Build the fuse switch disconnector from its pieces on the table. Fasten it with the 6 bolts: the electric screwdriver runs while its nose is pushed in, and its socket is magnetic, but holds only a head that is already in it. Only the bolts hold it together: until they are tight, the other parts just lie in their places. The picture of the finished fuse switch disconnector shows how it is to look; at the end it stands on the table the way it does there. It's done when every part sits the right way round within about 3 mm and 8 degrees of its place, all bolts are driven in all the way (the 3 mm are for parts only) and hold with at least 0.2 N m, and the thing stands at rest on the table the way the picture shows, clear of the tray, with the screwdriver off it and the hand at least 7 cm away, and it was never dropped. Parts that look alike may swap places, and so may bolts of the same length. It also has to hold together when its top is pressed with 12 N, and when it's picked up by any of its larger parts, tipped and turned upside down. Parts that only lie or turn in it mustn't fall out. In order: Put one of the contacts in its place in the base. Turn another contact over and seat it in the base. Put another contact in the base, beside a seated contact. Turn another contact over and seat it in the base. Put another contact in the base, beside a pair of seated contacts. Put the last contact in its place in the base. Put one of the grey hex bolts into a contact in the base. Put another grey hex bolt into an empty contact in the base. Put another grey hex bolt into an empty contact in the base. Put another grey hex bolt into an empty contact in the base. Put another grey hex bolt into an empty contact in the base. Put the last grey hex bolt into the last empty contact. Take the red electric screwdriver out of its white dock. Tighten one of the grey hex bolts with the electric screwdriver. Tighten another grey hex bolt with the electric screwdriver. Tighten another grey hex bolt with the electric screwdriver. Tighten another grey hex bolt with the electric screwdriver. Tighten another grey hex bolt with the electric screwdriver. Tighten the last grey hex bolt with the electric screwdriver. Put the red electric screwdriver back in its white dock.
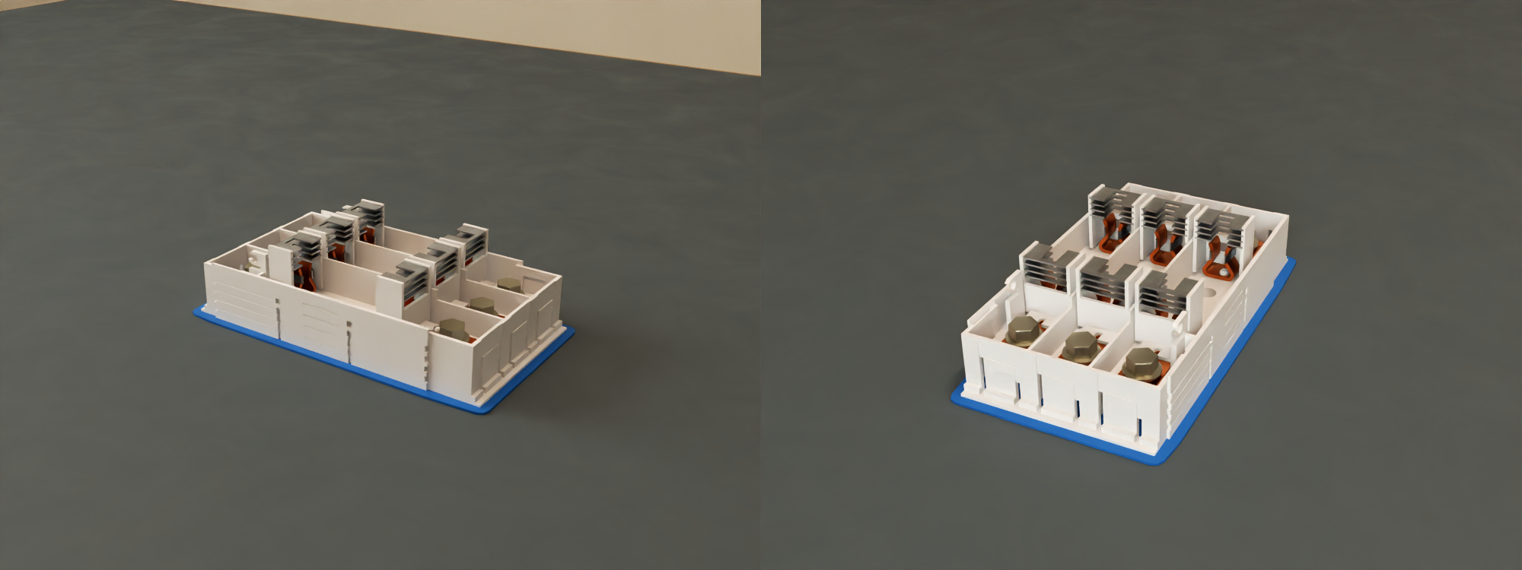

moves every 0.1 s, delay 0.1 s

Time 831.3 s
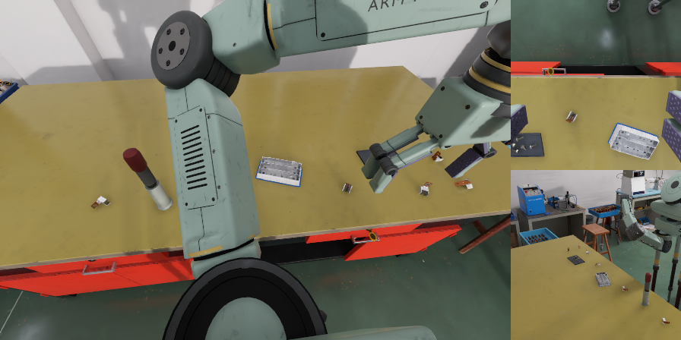C551 R557561298500600500401500490120e476531326

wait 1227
R499500500500500500460
R495502500499502500460
R488504500499504500460
R477507500497507500460
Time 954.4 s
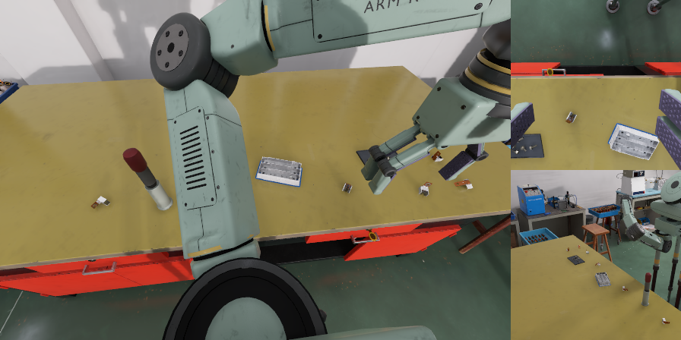C551 R554562298500600499400500492102e474532326

R468509500496510500460
R458512501495514501460e463527501
R452515501494516501460e451519488
R449516500494517502460e443510476
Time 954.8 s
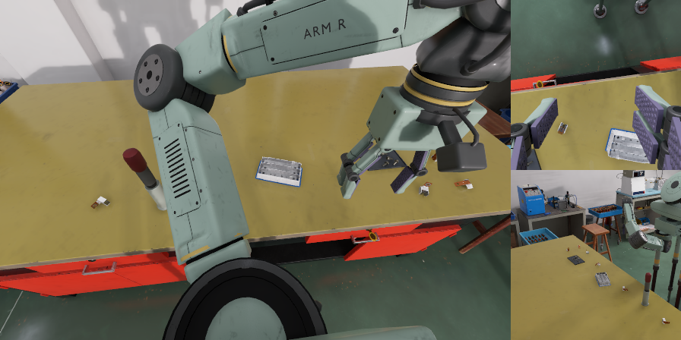C551 R541566298500600494400500508069e465540327

R449516500494517502460e443505469
R449515501493517503467e446503465
R449515502493518503500e450502460
R449515502494518503500e455502457
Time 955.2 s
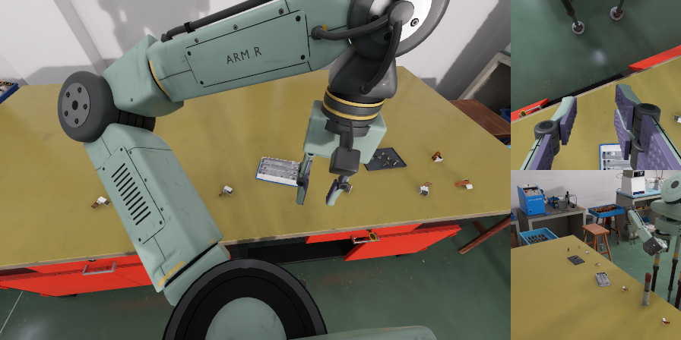C551 R518573299494599485406500534028e437545312

R448515501494517504500e459501454
R449515501495517504500e464499454
R450516501495517505500e469497452
R450515501495517505500e474495451
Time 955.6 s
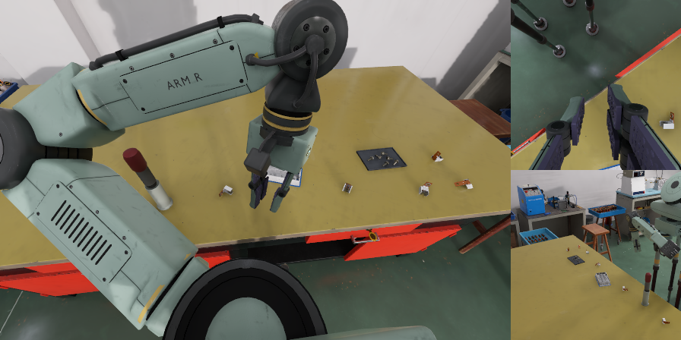C551 R500579299487597481415499553022e424546298

R450516501495518505500e479496452
R450515501496518505500e482493450
R449516500496517506500e486490447
R449515500497517506500e491489446
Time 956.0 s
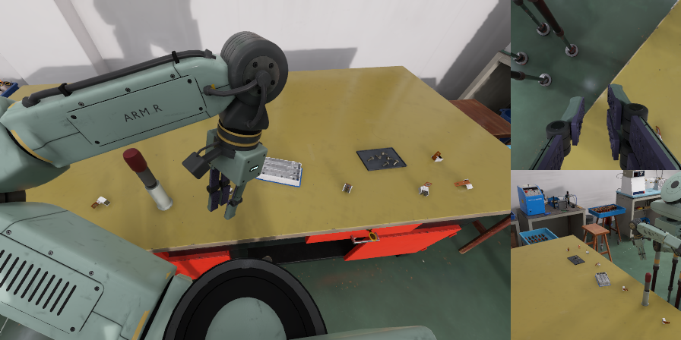C551 R479586300476595478431499573023e414545278

R449515499497518506500e493492448
R448515499497518507500e495497451
R448515499498517507500e498498452
R448515499498517507500e503493446
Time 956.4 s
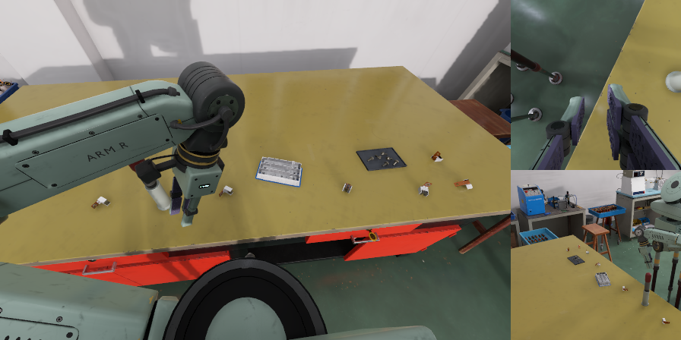C551 R455593299462591482453498588022e410542252

R447515498499518507500e509487443
R449515498499518507500e510492446
R448515499499518507500e507505452
R449516503500518507500
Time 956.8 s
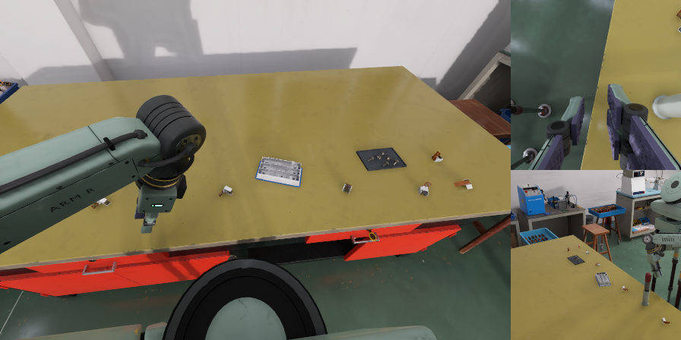C551 R434599299451587490477498597022e413541230

R452516507500518507500e502521466
R454516514501517508500
R456516520501517508500
R457516528501517507500
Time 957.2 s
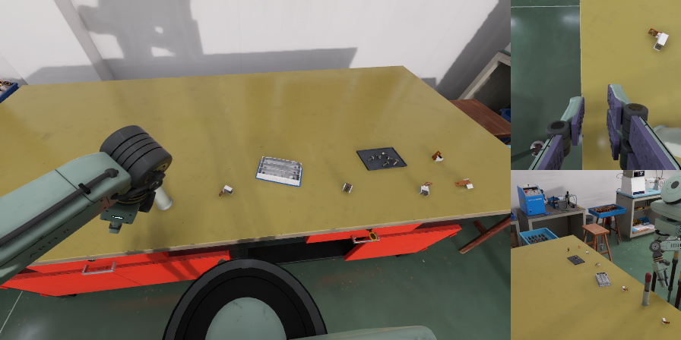C551 R415605303442582503500497600022e413548220

R459515532501516506500e497512498
R460513534502516506500e495518500
R461512533503516507500
R459512534503517507500
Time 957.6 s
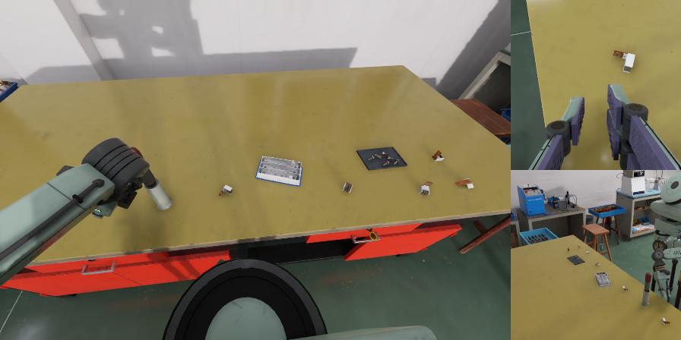C551 R399611316438577517523497597022e411555220

R460513534503516506500
R463512532503515505500
R469510527503513505500
R476507521503510504500
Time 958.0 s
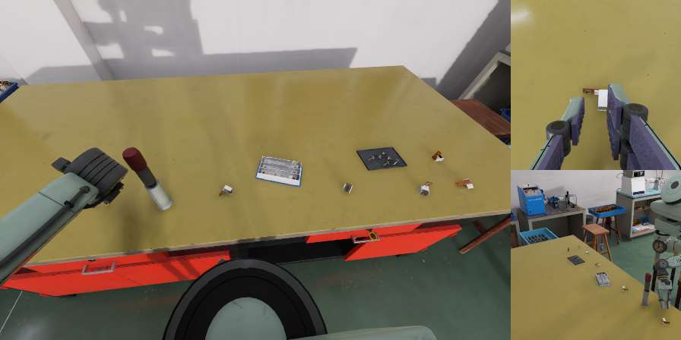C551 R384616328438572531542497591022e410561220

R484505514502507503500
R492503508
hold
hold
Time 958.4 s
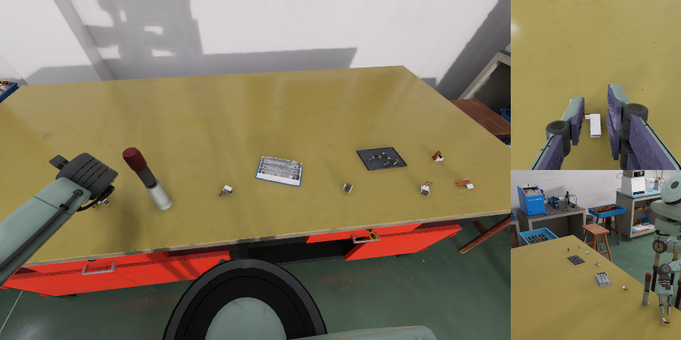C551 R380618332438570536547497588022e409563221

hold
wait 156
R501501500501500501500
R501503500502499503500
R502506499503499506500
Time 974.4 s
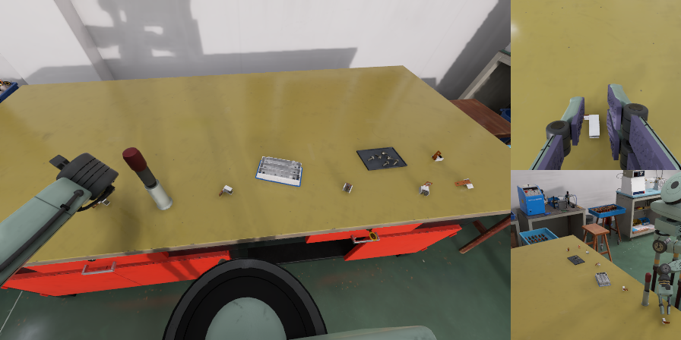C551 R380618332437569537547496588022e409564220

R503508498504498509500
R505510497505498511500
R505512498505498511500
R504513499504498510500
